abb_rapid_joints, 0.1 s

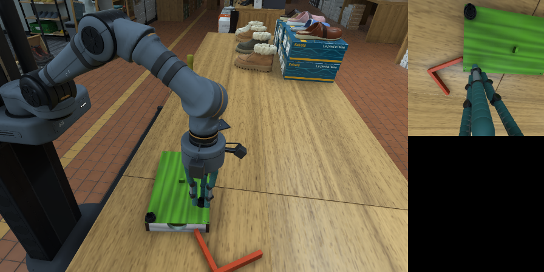R joints 26 -11 49 74 -18 68 90, 638 -185 91, -1 1 -100, -83 56 1, 23. Torso joints 705. Base. Camera 698 -637 610, -11 82 -57, 99 14 2
MoveAbsJ [26.3,-11.4,49.2,73.8,-18.3,67.6,90.2], vmax, fine, tool0;
g_MoveTo 22.6;
Set_torso [704.9];
Set_base [0.0,0.0,0.0];

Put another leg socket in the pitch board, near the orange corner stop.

MoveAbsJ [26.3,-9.4,53.1,68.6,-19.1,68.8,91.0], vmax, fine, tool0;
g_MoveTo 0.0;
